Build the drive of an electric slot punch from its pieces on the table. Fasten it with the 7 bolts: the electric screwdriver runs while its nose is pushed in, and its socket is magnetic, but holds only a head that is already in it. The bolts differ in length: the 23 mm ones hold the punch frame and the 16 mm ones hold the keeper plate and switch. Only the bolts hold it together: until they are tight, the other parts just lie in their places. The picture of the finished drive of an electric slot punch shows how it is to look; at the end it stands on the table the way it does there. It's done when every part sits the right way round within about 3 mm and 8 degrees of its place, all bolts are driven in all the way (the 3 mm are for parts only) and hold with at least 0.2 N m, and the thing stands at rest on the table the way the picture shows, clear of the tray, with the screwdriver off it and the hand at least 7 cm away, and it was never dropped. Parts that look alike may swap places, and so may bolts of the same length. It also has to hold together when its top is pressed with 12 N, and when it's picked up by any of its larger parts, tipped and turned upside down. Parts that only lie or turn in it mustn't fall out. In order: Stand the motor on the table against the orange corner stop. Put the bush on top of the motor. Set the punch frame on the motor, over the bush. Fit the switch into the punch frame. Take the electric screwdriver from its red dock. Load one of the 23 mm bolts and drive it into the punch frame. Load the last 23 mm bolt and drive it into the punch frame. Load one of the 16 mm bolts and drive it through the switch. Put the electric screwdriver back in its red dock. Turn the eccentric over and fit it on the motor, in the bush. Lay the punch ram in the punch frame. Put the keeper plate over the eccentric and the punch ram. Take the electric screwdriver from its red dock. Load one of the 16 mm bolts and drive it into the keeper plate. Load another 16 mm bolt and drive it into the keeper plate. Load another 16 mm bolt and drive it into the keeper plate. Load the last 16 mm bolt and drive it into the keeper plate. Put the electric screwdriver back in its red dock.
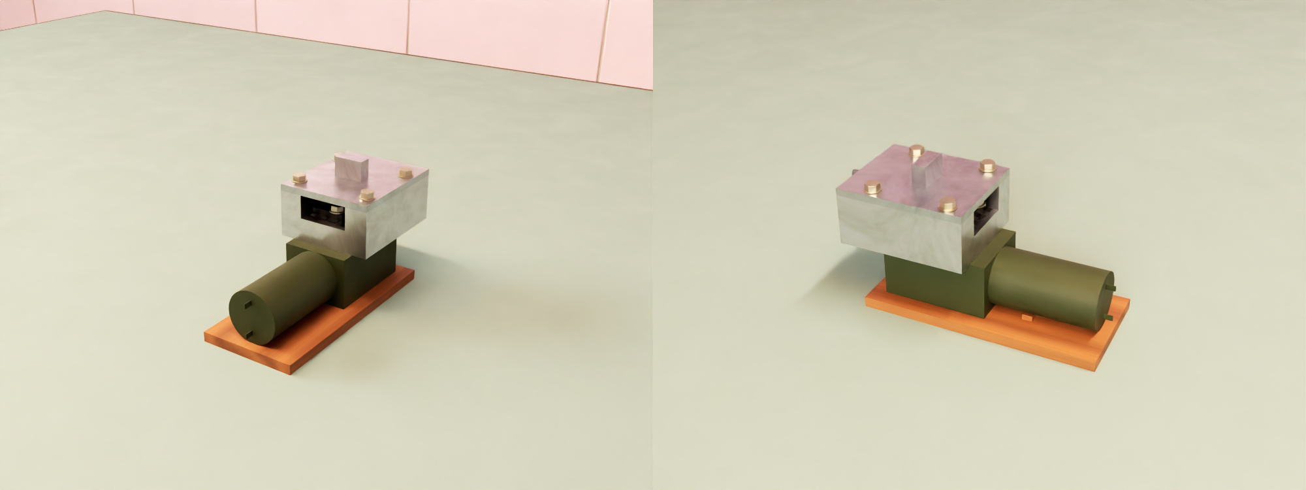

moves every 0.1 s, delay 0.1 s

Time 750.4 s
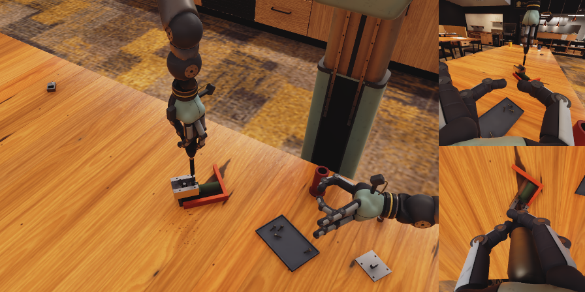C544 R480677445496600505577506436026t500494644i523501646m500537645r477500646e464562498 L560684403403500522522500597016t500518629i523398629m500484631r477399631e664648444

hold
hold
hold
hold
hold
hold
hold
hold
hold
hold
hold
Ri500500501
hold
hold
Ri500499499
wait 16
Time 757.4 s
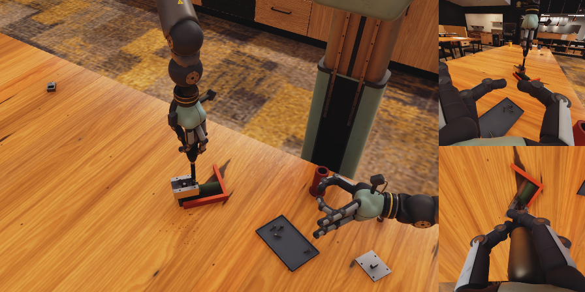C544 R481681444496600505577506436026t500494644i523501646m500537645r477500646e464566497 L560684403403500522522500597016t500518629i523398629m500484631r477399631e664649445

hold
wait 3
R500499500
R500500500
R501502501
R501502501
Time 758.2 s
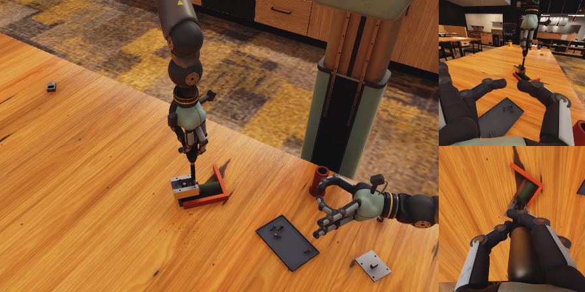C544 R481681443496600505577506436026t500494644i523501646m500537645r477500646e464566497 L560684403403500522522500597016t500518629i523398629m500484631r477399631e664649445

R501501501
hold
hold
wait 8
R501499501500500499500
hold
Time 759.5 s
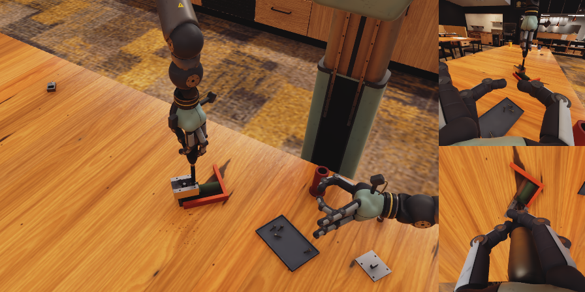C544 R481682443496600505577506436025t500494644i523501646m500537645r477500645e464567497 L560684403403500522522500597016t500518629i523398629m500484631r477399631e664649445

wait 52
Rr500500501
hold
hold
Rr500499499
hold
hold
hold
hold
hold
hold
hold
hold
hold
hold
hold
hold
hold
hold
hold
hold
hold
hold
hold
hold
hold
R500500501
R500502501
R500504502
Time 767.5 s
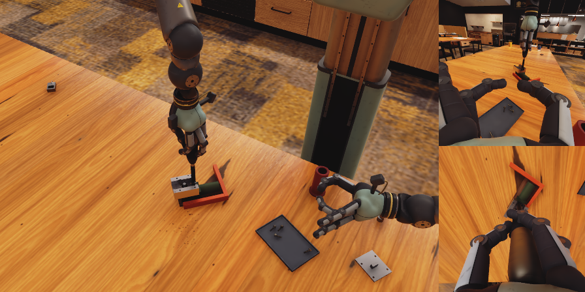C544 R481683443497600505577506436025t500494644i523501646m500537645r477500646e464567497 L560684403403500522522500597016t500518629i523398629m500484631r477399631e664649444

R500505502
R500504501
R501503501
hold
hold
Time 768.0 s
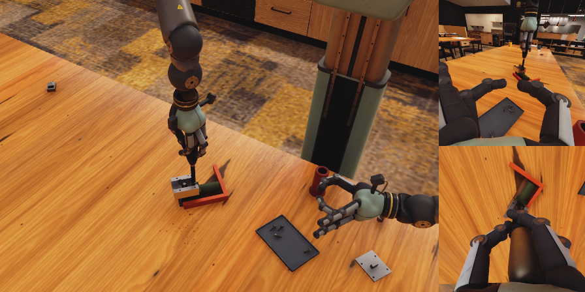C544 R481683443497600505577506436025t500494644i523501646m500537645r477500646e464568497 L560684404403500522522500597016t500518629i523398629m500484631r477399631e664649444

R500503501
hold
R500500502
R500496502
R500496502
